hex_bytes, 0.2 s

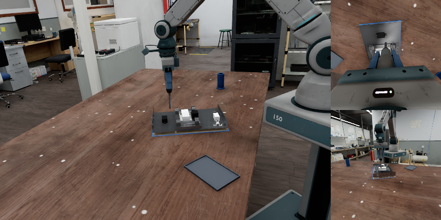R -8 323 1004, -1 100 0, -2 0 100, 34. Base. Camera 497, -3 40 92, 100 7 0

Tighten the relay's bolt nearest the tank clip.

6D07E080F800800800FFC800800800
